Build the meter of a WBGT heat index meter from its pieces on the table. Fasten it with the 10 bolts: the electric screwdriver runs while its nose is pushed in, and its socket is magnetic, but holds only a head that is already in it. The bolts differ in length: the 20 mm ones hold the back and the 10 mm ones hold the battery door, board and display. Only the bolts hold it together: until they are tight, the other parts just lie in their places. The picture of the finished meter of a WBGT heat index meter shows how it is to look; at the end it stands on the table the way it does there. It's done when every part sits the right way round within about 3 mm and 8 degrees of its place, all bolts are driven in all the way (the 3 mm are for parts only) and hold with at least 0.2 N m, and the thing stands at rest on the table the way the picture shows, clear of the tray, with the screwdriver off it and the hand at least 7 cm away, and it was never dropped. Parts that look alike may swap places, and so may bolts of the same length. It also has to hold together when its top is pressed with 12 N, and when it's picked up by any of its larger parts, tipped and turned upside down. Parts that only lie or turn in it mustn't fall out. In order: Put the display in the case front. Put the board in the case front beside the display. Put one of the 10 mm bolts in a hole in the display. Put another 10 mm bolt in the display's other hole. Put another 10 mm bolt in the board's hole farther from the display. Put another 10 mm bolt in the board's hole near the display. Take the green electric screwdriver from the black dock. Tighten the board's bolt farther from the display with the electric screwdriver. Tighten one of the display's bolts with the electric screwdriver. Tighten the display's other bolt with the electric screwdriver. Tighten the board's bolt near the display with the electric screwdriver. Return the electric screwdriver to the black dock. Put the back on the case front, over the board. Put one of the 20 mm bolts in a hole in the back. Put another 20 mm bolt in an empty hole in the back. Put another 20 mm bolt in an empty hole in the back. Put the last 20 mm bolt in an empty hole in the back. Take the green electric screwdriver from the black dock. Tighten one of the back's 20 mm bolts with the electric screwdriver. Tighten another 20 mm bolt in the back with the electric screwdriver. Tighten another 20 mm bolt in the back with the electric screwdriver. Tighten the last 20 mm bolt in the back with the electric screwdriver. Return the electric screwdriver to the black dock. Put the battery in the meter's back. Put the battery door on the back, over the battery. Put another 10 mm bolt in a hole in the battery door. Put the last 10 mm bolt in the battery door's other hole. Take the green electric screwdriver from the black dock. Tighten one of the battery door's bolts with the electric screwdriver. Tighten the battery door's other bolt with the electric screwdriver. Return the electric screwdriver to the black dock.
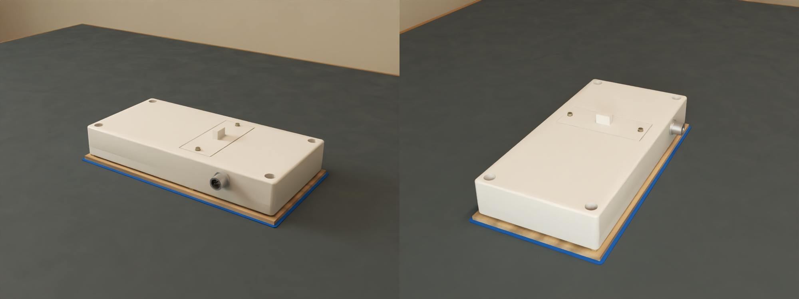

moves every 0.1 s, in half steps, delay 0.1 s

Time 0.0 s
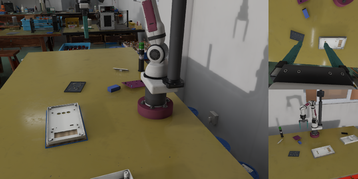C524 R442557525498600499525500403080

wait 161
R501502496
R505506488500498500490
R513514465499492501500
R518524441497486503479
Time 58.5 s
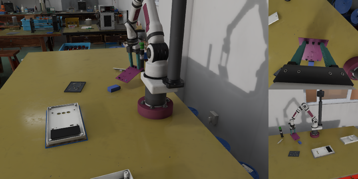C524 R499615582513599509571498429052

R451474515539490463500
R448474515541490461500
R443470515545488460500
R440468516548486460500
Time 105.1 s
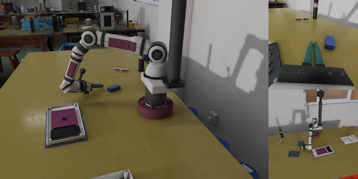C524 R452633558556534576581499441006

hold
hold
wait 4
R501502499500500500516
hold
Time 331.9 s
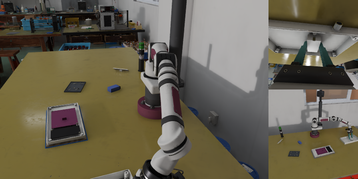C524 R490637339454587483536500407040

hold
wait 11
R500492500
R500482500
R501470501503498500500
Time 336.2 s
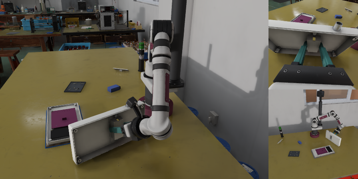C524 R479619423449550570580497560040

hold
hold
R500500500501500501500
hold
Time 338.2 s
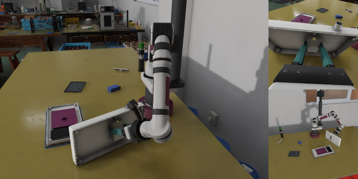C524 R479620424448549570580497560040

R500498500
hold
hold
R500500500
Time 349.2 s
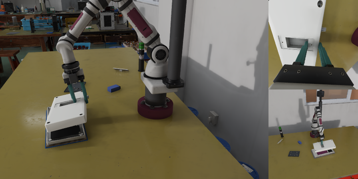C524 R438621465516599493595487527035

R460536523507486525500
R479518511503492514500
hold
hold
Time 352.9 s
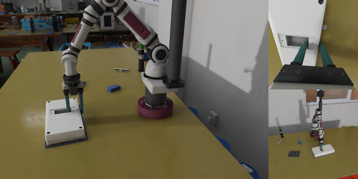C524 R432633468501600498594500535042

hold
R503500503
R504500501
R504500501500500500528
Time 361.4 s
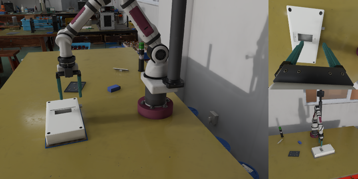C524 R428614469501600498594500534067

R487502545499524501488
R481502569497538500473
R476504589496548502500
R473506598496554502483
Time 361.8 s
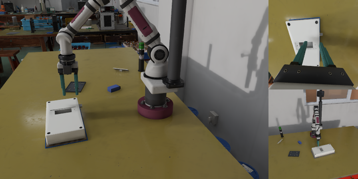C524 R425614480499600495599501515040

R471510600497556503500
R469516602497556503485
R469520602497556503500
R471522600497556503500
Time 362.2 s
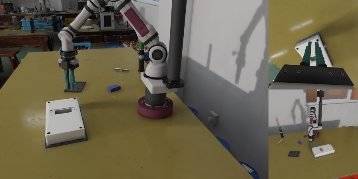C524 R419617502496600492597502476012

R472524599499556501500
R471530598499554501500
R469538599497554503500
R469544599497554503500
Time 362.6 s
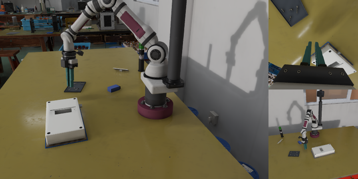C524 R413622523492599492580501440012

R471546598497552503500
R472546593497552503500
R474542585499546501500
R478538572500540503500
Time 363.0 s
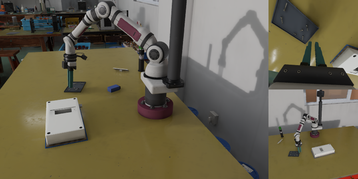C524 R408632543488599492553499415012

R487524547500526503500
R493512526500514503500
R496504510501506501500
hold
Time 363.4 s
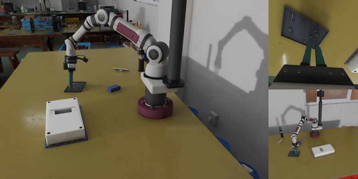C524 R406636551486599493539499408012

hold
hold
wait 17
R500502500
R500506500
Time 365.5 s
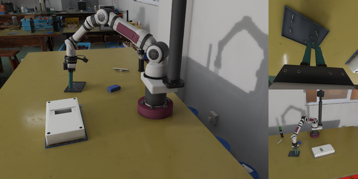C524 R406636551486599494538500408012

R499510501
R500514500
R500514500
R500512500
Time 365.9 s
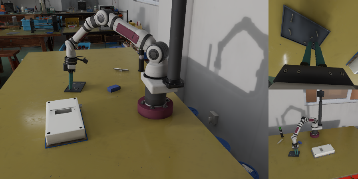C524 R406638552486599494538500408012

R500508500
hold
hold
R500500500500502500488
hold
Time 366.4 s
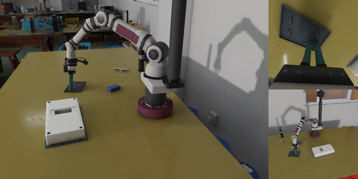C524 R406640552486599494538500408012

hold
hold
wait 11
R500498500
R500490500
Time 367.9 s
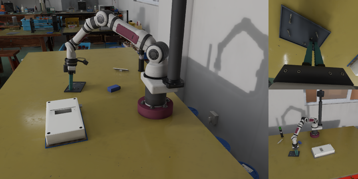C524 R406640552486599494537500407006

R500482497
R500478494496504499500
R498478487489514498500
R496482475476532494500
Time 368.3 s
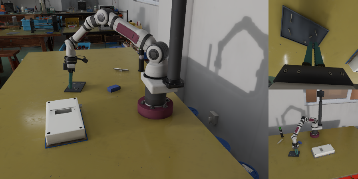C524 R406636551486599492535498406006

R494484462466546490500
R494484454458554486500
R490484448455558484500
R489484447454562482500
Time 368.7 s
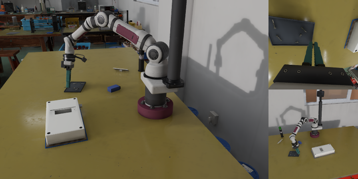C524 R406633542488596473501473404006

R488486448452562481500
R488488448452560478500
R489490450452558478500
R488492451452558475500
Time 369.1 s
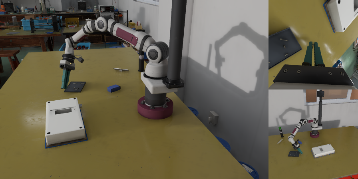C524 R404630530484585450457448426006

R488494454451558474500
R485496454449558473500
R485498454449556473500
R487502455451554471500
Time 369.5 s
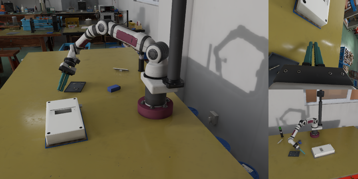C524 R402629518474568431424442471006

R485506457449554470500
R484506455448552471500
R482506457448550471500
R484510458446550470500
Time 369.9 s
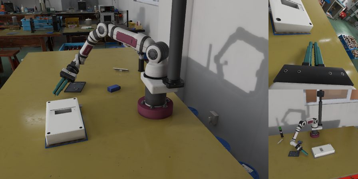C524 R398628507458548423412458521006

R485512460445548471500
R487514464449542475500
R489512471461532481500
R494508483475520488500
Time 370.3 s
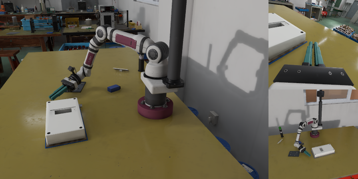C524 R394629499442529424420490559006

R497506492487512494500
hold
hold
hold
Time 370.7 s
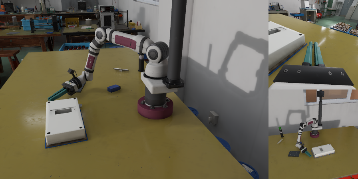C524 R393630497437526427424499565006

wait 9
R500502500
R500504500
R501510499
R501512499
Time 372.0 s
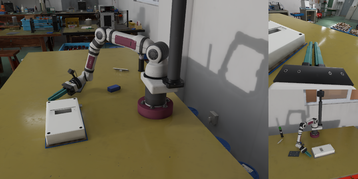C524 R393630497437526427424499565006

R501510499
R500508500
R500504500
hold
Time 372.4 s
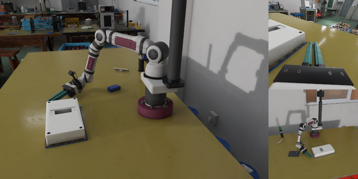C524 R393632497437526427424499565006

hold
hold
hold
R500500500500500500516
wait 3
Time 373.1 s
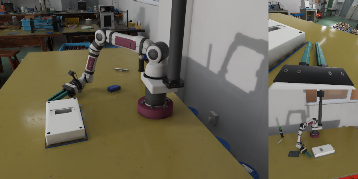C524 R393632497437526427424499565022

R500500500501500499500
R500500500504500496500
R501502501511498491500
R501500501523498481500
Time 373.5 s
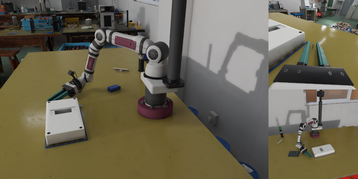C524 R393632497437527427424499565022

R501498501535500470500
R503498503544500464500
R504498504546498461500
R503496503548498460500
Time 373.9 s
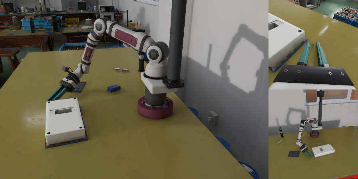C524 R394633497445554436423499564022

R501496501548498460500
R500498500548500460500
R500500497548500460500
R498502496548500460500
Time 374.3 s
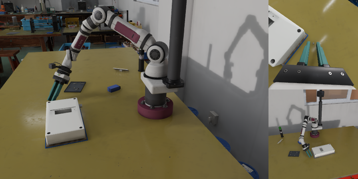C524 R395634498466585459422499563022

R499504499546500461497
R500506500544500464496
R500506500540500468508
R500504500527500479497
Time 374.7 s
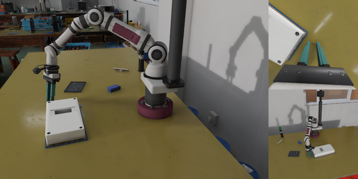C524 R395635499490599489422499562019

R501502501514500488500
R503502500505502494500
R501502499501500499497
R500500500500500500500
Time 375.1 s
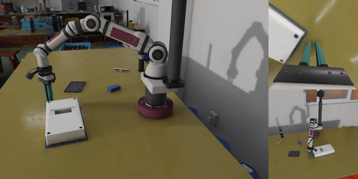C524 R395635499501600502422499563016

hold
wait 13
R500500500500500500497
R500500500500500500508
hold
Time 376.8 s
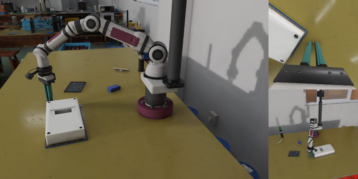C524 R395635499501600502422499563013

R500500500500500500497
R500500500500500500497
hold
hold
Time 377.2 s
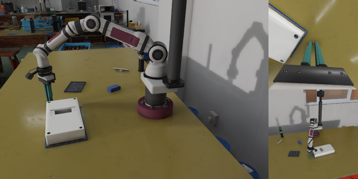C524 R395635499501600502422499563006

R500500500500500500497
hold
hold
R500500500500500500508
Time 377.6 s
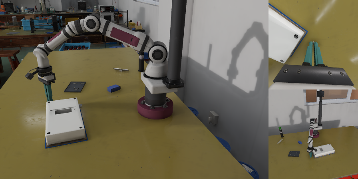C524 R395635499501600502422499563005

hold
hold
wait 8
R500500500500500500490
R500494500
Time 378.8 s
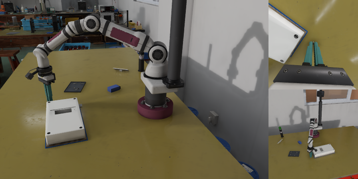C524 R395635499501600502422499563005

R500486500
R501476496
R504468493
R508450483
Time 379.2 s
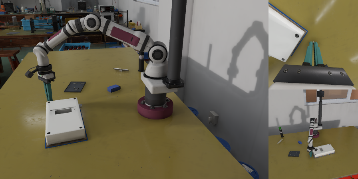C524 R395632499501600502422499563005

R514436472
R522442455
R526462445
R520486454
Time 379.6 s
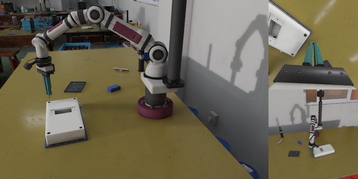C524 R398621493500600502422499563005

R511502470
R505506486
hold
hold
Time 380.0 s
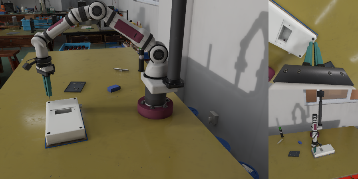C524 R401620486501600502422499563005

hold
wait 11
R499504499
R497506494
R495508493
